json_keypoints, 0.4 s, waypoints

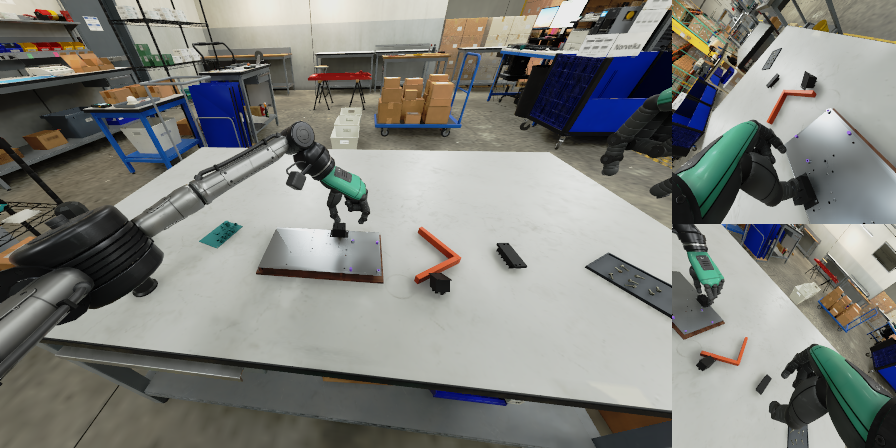R 497 -333 289, 0 0 -100, 97 26 0, 24, tips 15 20 124, 15 74 125, 7 44 74, -10 40 66, -21 40 59. L 636 32 89, 10 0 -99, -1 100 0, 26, tips 14 -18 124, 15 -76 125, 7 -44 74, -10 -41 65, -21 -39 59. Base. Head 6 25. Camera 206 10 431, 76 10 -64, 11 -99 -3
{"right": {"points": [497.1, -333.0, 409.1, 476.2, -338.5, 289.1, 518.2, -327.3, 289.1], "thumb": [14.9, 20.1, 124.1], "index": [14.8, 73.6, 125.3], "middle": [6.6, 43.7, 73.8], "ring": [-9.8, 40.1, 66.1], "little": [-21.0, 39.6, 59.2]}, "left": {"points": [623.5, 32.5, 208.8, 635.5, 55.5, 89.4, 635.8, 9.2, 89.5], "thumb": [14.5, -18.5, 124.1], "index": [15.0, -75.6, 125.3], "middle": [6.6, -43.9, 73.9], "ring": [-9.9, -40.7, 65.5], "little": [-21.2, -38.7, 59.2]}, "base": [0.0, 0.0, 0.000], "head": [0.109, 0.433]}

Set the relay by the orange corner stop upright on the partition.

{"right": {"points": [497.2, -333.1, 408.9, 476.3, -338.6, 288.9, 518.3, -327.4, 288.9], "thumb": [15.0, 20.0, 124.1], "index": [14.6, 73.5, 125.3], "middle": [6.6, 43.4, 73.1], "ring": [-9.9, 40.1, 65.9], "little": [-21.7, 39.5, 58.6]}, "left": {"points": [489.1, -102.3, 197.8, 542.8, -75.9, 91.2, 545.9, -122.0, 91.3], "thumb": [14.7, -19.1, 124.1], "index": [15.0, -75.3, 125.2], "middle": [6.6, -44.0, 74.0], "ring": [-9.9, -40.7, 65.6], "little": [-20.7, -38.8, 58.4]}, "base": [0.2, 0.0, 0.000]}
